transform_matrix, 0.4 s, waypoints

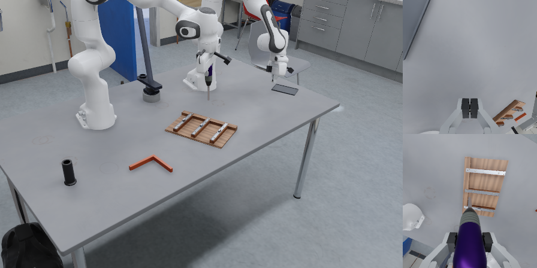R 431 26 316, -3 13 -99, 44 -89 -13, 35. L 413 576 112, 19 -26 -95, 82 -49 30, 2. Camera 1582 -1088 986, -61 58 -54, 67 74 4
right matrix: 0.899 0.436 -0.025 0.431 0.436 -0.891 0.127 0.026 0.033 -0.125 -0.992 0.316; gripper: 0.035
left matrix: 0.545 0.816 0.192 0.413 0.830 -0.493 -0.261 0.576 -0.118 0.301 -0.946 0.112; gripper: 0.002

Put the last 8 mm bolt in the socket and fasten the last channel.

right matrix: 0.816 0.577 0.024 0.482 0.577 -0.816 0.022 0.054 0.032 -0.004 -0.999 0.342; gripper: 0.000
left matrix: 0.429 0.876 0.220 0.446 0.800 -0.256 -0.543 0.435 -0.420 0.409 -0.811 0.133; gripper: 0.000
